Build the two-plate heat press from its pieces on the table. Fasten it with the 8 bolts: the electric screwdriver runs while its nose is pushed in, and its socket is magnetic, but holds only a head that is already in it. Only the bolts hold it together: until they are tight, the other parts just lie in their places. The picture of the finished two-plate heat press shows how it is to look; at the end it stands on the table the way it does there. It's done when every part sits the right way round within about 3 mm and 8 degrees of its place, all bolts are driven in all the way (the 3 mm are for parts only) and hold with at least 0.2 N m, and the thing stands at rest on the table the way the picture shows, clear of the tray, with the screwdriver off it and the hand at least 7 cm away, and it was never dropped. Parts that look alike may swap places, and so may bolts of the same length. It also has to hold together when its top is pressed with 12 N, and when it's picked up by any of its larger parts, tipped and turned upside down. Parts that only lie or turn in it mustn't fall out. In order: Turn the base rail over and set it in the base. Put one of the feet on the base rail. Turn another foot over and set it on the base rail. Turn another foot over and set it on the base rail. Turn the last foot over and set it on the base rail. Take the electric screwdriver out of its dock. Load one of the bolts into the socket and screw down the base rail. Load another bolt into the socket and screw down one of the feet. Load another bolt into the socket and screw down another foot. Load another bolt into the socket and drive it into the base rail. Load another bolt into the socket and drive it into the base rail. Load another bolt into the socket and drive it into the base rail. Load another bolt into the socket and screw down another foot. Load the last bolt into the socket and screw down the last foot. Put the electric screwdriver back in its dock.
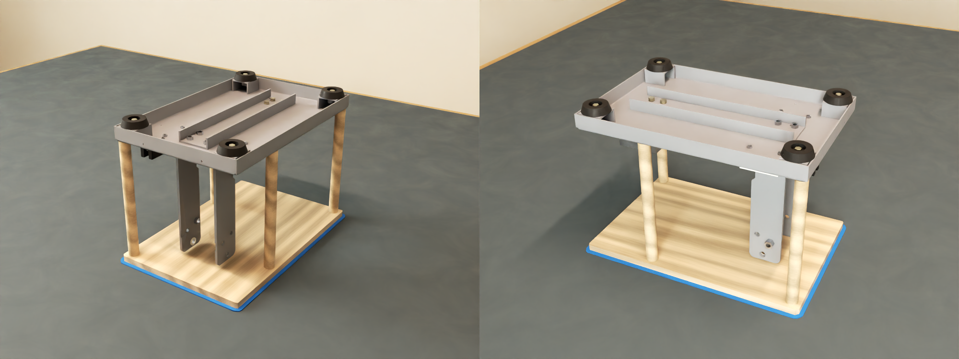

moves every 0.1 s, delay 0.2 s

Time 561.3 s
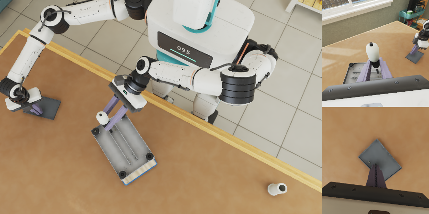C571 R362807353500600500591500541002e403722414 L450742316440562449435501576029e547663319

R499500502500501500507
hold
R500500499500500500500
R500501498
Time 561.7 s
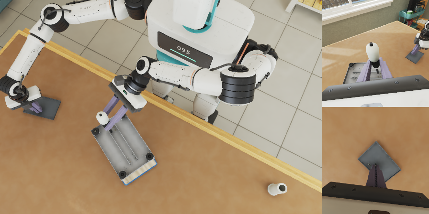C571 R361807354500600500591500541004e403722415 L450742316440562449435501576029e547663319

hold
R500502499
R499503500
R499504500
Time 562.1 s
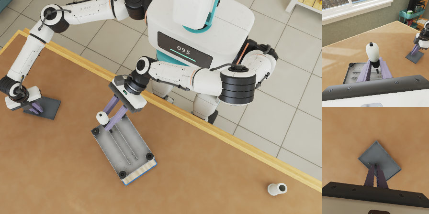C571 R361808353500600500591500541009e403722414 L450742316440562449435501576029e547663319

R500502500500500500503
R500501499500500500503
R500501500500500500503
R500501500500500500495
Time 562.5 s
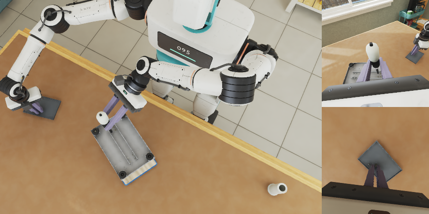C571 R361808353500600500591500541012e403723414 L450742316440562449435501576029e547663319

hold
hold
hold
hold
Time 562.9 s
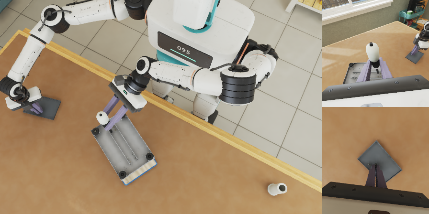C571 R361808353500600500591500541004e403723414 L450742316440562449435501576029e547663319

hold
R499500501
hold
R499500501
R499501501500500500495
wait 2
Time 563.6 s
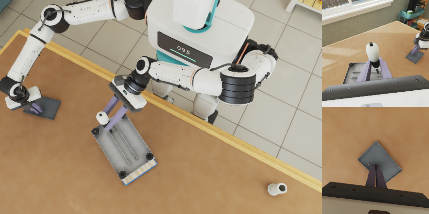C571 R361808354500600500591500541004e403723414 L450742316440562449435501576029e547663319

hold
hold
hold
hold
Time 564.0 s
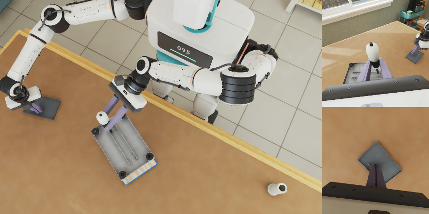C571 R361808354500600500591500541002e403723414 L450742316440562449435501576029e547663319

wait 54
R500500500
R500497500 L501501500
R500493499500499500500 L501498501
R501485499500493500500 L501495500
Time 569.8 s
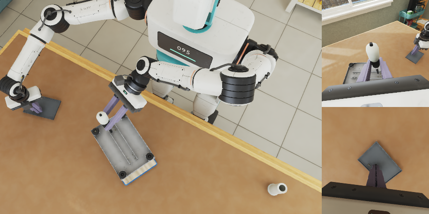C571 R361808354500600500591500541001e403722415 L450742316440562449435500576029e547663319

R502479499500487500500 L499492499
R502474500500479500500 L499491499
R502473501500470500500 L499492499
R503473502500462500500e499487506 L499495499
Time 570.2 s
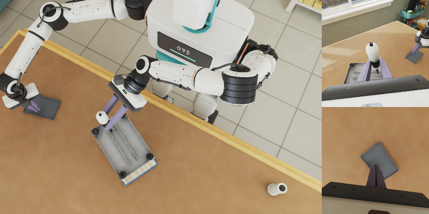C571 R362798353499600500578501562001e402719416 L450739316440562449435501576029e548662319

R505475502500456500500 Le501498503
R507478502500453500500e499490506
R508480503501453500500 Le503503502
R509479500500453500500e500490506
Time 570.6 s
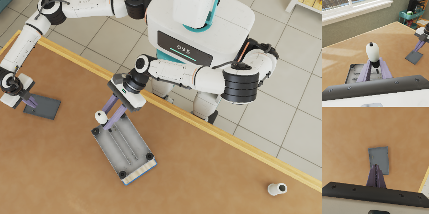C571 R364789354499600500532500595001e402715420 L450739316440562449435501576029e548661319

R511483501500453501500 Le503504501
R511482500498454503500e500492513
R512486501497456505500 Le503504501
R512484499494456507500e502494528
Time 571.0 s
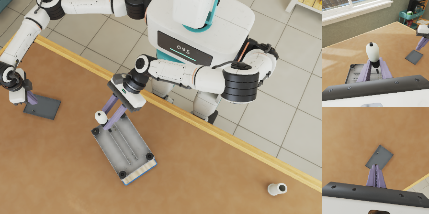C571 R369781353497600498462501593001e402713424 L450739316440562449435501576029e548661319

R514487500491454509500 Le502503501
R516485497486453509500e506498541
R519489497484453507500
R521489496483453504500
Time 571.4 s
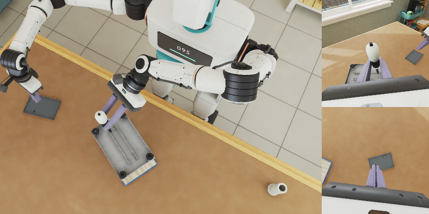C571 R377773353491597476408501539001e403712439 L450738316440562449435501576029e549661320

R523492497482453501500
R524490498482455498500
R524491500483456496500
R526492501484455493500
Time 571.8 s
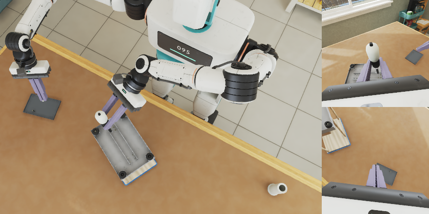C571 R387769352515587453404501471001e407713452 L450739316440562449435501576029e548661320

R529493501485455489500
R531493500484459485500
R534493500483464481500
R538492499481474476500e494512468
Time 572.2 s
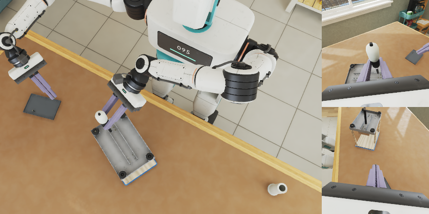C571 R400765353560568457440502420001e404715444 L450739316440562449435501576029e548661320

R541492497482484471500 Le502502501
R538492494484493471500e499519487
R533492492488498474500
R526490490491500481500
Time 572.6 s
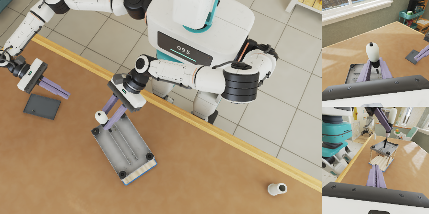C571 R415763352587531461459500409001e403723434 L450739316441562449435501576029e549662320

R521493491494500488500
R513495493497500494500
R507497495
R504498498
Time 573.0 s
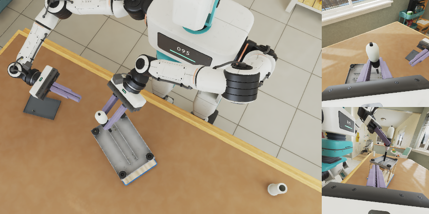C571 R424759348591509459459500409001e403726432 L450739316440562449435501576029e549662320

hold
hold
hold
hold
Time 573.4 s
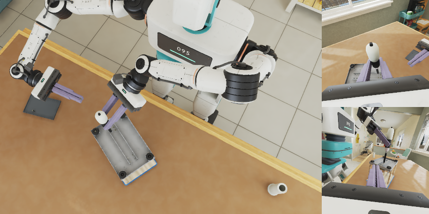C571 R425759348591509459459500409001e403726433 L450739316440562449435501576029e549662320

hold
hold
hold
hold
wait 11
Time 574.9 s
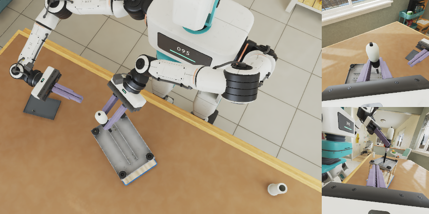C571 R425759348591509459459500409001e403726433 L450739316440562449435501576029e549662320

hold
hold
hold
hold
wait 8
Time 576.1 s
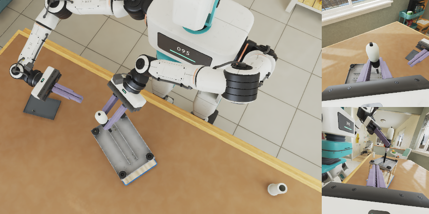C571 R425759348591509459459500409001e403726433 L450739316440562449435501576029e549662320

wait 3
L500500501
L501502501
L501504502
L502505502
L501505502
R500500500 L501504501
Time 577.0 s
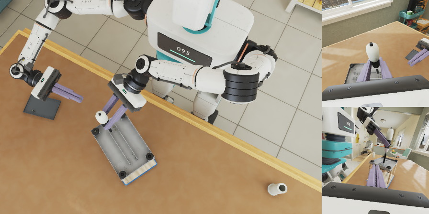C571 R425759348591509459459500409001e403726433 L450740316440562449435501576029e548662320

L501504500
L501503499
L500502500
L500501501
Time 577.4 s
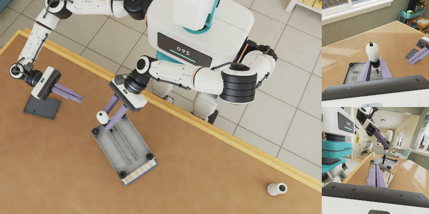C571 R425759348591509459459500409001e403726432 L451742316440562449435501576029e548663319

hold
L501500500
hold
hold
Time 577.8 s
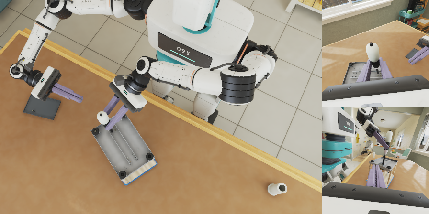C571 R425759348591509459459500409001e403726432 L451743316440562449435501576029e547663319

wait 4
L500501500
L500502500
L500503500
L500504501501500499500
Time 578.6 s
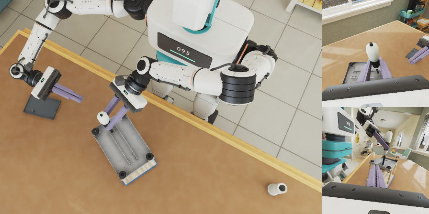C571 R425759348591509459459500409001e403726432 L451743316440562449435501576029e547663319

L499506501
L500507501
L500506501
hold
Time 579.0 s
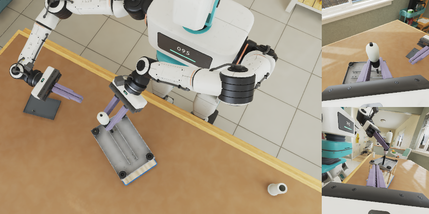C571 R425759348591509459459500409001e403726432 L451744316441562449435501576029e547664319

hold
L500506500
hold
hold
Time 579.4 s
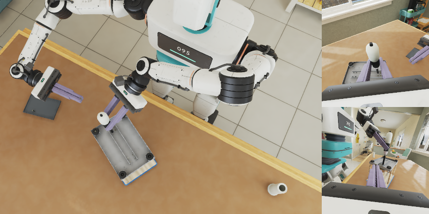C571 R425759348591509459459500409001e403726432 L451744316441562449435501576029e547664319

L501506500
hold
hold
hold
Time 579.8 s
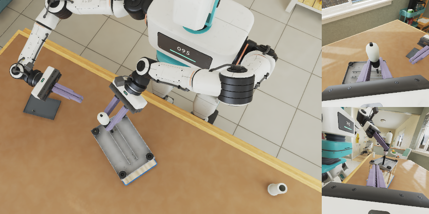C571 R425759348591509459459500409001e403726432 L451744316441562449435501576029e547664319

hold
hold
hold
hold
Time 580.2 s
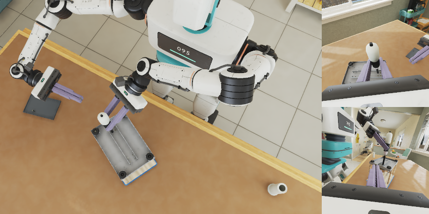C571 R425759348591509459459500409001e403726432 L451744316441562449435501576029e547664319

hold
hold
hold
L500506501
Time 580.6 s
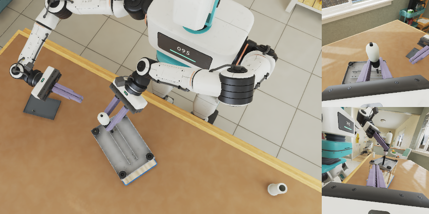C571 R425759348591509459459500409001e403726432 L451744316441562449435501576029e547664319

hold
hold
hold
L501506500
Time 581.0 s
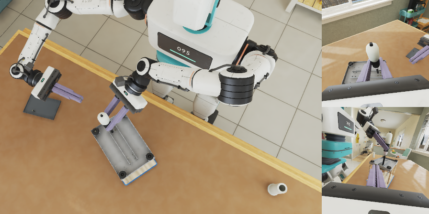C571 R425759348591509459459500409001e403726432 L451745316441562449435501576029e547664319

hold
hold
L500506501
hold
